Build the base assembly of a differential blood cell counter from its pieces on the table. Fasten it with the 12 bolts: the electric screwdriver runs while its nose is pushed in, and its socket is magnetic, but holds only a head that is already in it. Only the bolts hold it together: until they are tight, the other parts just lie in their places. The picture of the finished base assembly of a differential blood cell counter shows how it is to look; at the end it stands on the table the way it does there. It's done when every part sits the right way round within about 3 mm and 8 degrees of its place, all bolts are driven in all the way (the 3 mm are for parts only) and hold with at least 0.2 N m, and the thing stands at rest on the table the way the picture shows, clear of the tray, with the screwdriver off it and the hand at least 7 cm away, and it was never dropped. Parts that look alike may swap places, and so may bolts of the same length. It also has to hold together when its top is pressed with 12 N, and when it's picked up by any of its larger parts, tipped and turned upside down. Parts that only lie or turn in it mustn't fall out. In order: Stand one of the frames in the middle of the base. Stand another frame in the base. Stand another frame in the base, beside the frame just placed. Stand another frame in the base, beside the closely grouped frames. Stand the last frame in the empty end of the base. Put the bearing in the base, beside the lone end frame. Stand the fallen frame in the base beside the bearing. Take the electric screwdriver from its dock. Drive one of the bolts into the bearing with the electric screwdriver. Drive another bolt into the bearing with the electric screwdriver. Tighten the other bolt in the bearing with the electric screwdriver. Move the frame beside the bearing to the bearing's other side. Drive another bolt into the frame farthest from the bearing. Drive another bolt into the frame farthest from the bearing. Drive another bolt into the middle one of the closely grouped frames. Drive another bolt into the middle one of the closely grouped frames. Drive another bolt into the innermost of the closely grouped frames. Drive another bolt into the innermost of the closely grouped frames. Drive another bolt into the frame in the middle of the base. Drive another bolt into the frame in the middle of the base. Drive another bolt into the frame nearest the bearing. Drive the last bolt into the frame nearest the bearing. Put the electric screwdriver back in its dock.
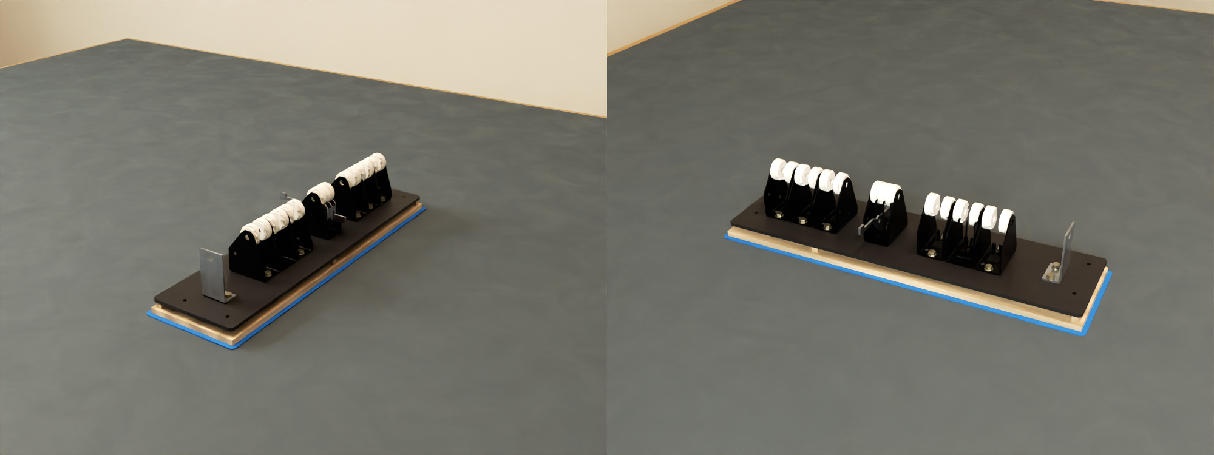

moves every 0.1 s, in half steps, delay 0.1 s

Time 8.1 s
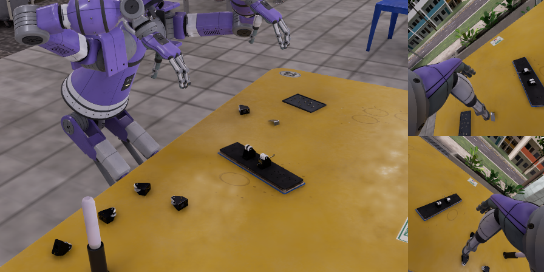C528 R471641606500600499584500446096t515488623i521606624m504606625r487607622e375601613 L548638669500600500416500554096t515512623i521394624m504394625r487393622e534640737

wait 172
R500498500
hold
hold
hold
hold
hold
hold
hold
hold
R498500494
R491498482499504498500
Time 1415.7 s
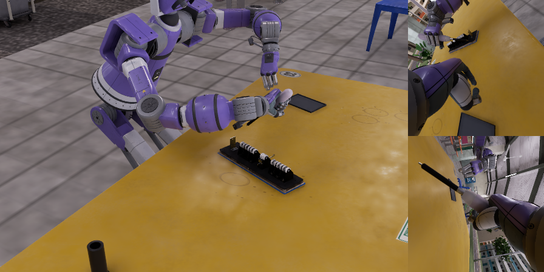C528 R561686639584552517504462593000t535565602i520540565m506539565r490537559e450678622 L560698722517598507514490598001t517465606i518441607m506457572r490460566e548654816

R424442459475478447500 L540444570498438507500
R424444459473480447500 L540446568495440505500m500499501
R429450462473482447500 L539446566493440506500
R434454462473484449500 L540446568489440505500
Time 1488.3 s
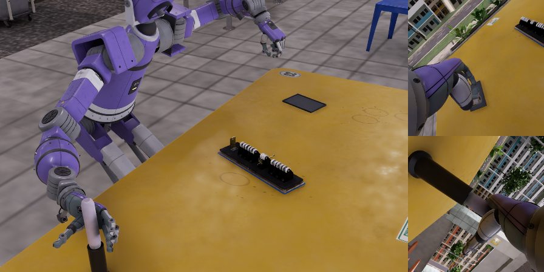C528 R429685478495505400600505496095t515492624i521601625m504602625r487602621e386673596 L559672727500600500426500568001t517465606i518441607m507456574r490460566e511644809

R501496548498500501500t500502500i500500501m500498500
R503496555
R503496557t500499500
R503496557i500499500
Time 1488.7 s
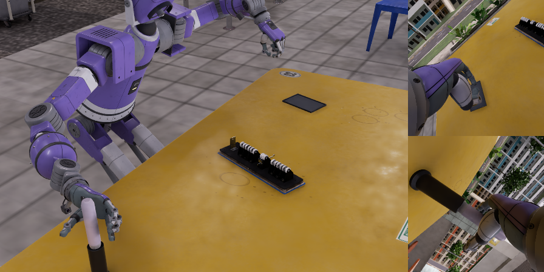C528 R430684488495505400600505496093t515493624i521602626m504601625r487602621e373671601 L559672727500600500426500568001t517465606i518441607m507456574r490460566e511644809

R501498558
R501500558
R501500549
R501500539
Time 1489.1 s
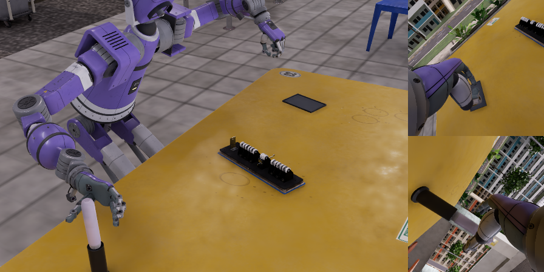C528 R430683499496504400600505496093t515493624i521601626m504601625r487602621e364666606 L559672727500600500426500568001t517465606i518441607m507456574r490460566e511644809

R500500521
hold
hold
hold
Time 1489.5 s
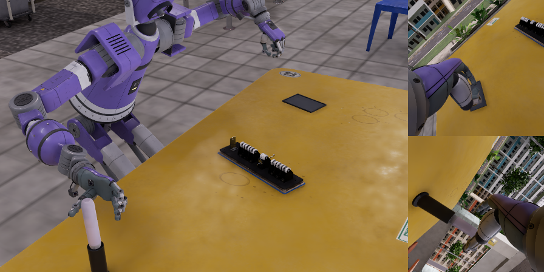C528 R430683502495504400600505496093t515493624i521601625m504601625r487602621e362665607 L559672727500600500426500568001t517465606i518441607m507456574r490460566e511644809

hold
hold
hold
hold
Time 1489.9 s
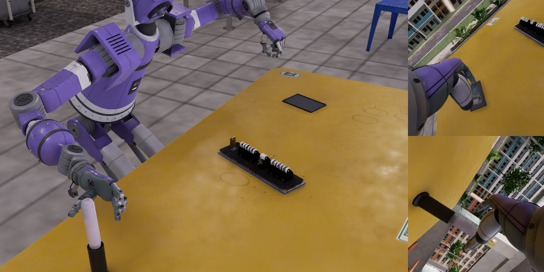C528 R430683502495504400600505496093t515493624i521601625m504601625r487602621e362665607 L559672727500600500426500568001t517465606i518441607m507456574r490460566e511644809

hold
hold
hold
hold
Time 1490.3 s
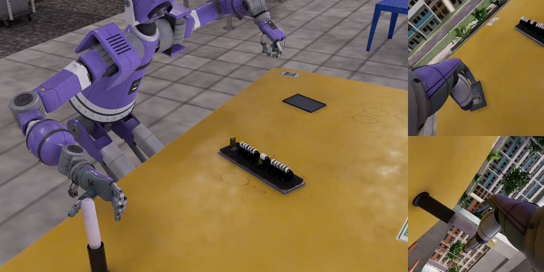C528 R430683502495504400600505496093t515493624i521601625m504601625r487602621e362665607 L559672727500600500426500568001t517465606i518441607m507456574r490460566e511644809

done
